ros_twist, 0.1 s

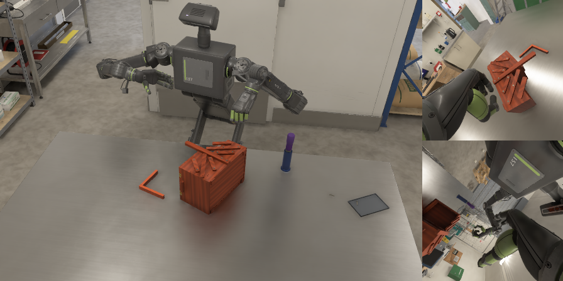R 360 -74 1117, 50 86 -11, -87 49 -8, 96, tips 15 -12 123, 21 106 124, 4 106 125, -12 106 122, -28 105 102. L 413 327 1080, 0 0 -100, -97 26 0, 1, tips 18 -35 106, 18 -59 108, 7 -43 74, -10 -40 66, -21 -39 60. Base. Camera 1828 781 2090, -74 -30 -60, -39 92 1

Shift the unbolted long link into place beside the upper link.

right_twist: {linear: {x: 0.000, y: 0.000, z: 0.000}, angular: {x: 0.00, y: 0.00, z: 0.00}}
right_gripper: {position: 0.096}
right_thumb: {thumb_x: 0.000, thumb_y: 0.000, thumb_z: 0.000}
right_index: {index_x: 0.000, index_y: 0.000, index_z: 0.000}
right_middle: {middle_x: 0.000, middle_y: 0.000, middle_z: 0.000}
right_ring: {ring_x: 0.000, ring_y: 0.000, ring_z: 0.000}
right_little: {little_x: 0.000, little_y: 0.000, little_z: 0.000}
left_twist: {linear: {x: 0.000, y: 0.000, z: 0.000}, angular: {x: 0.00, y: 0.00, z: 0.00}}
left_gripper: {position: 0.001}
left_thumb: {thumb_x: 0.000, thumb_y: 0.000, thumb_z: 0.000}
left_index: {index_x: 0.000, index_y: 0.000, index_z: 0.000}
left_middle: {middle_x: 0.000, middle_y: 0.000, middle_z: 0.000}
left_ring: {ring_x: 0.000, ring_y: 0.000, ring_z: 0.000}
left_little: {little_x: 0.000, little_y: 0.000, little_z: 0.000}
cmd_vel: {linear: {x: 0.035, y: -0.130}, angular: {z: -0.04}}
